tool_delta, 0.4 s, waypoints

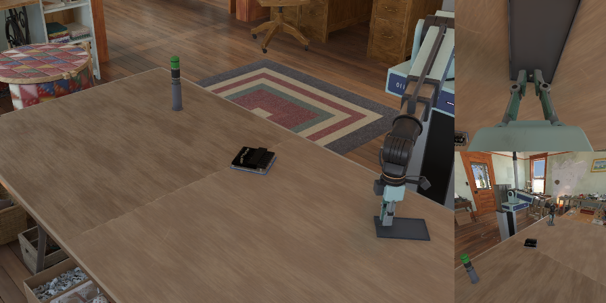R 454 1008 1339, -1 100 1, 5 1 -100, 15. Base. Camera 1040, 0 50 86, 100 1 0

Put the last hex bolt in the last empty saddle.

R502500512500501509500
